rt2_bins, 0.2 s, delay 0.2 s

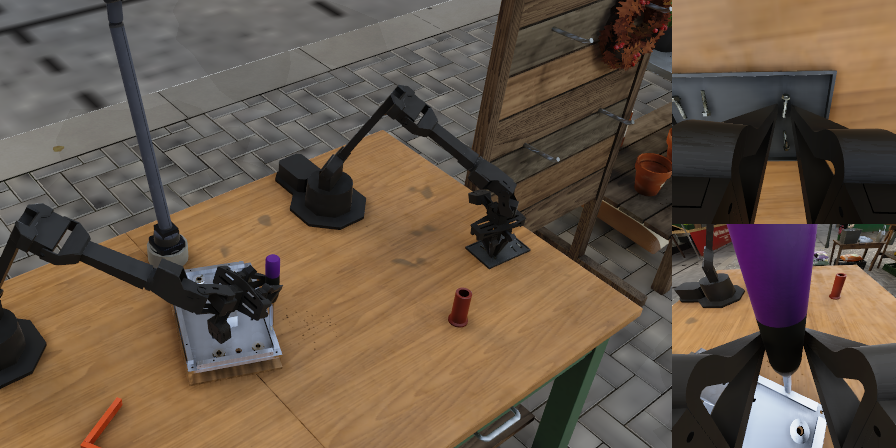R 394 34 950, -7 93 -37, 100 8 1, 31. L 472 689 775, 0 1 -100, -17 -99 -1, 12. Camera 1455 -764 2194, -58 52 -63, 63 77 7

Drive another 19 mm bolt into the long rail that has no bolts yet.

0 128 128 128 128 128 128 174 128 128 128 128 127 128 255
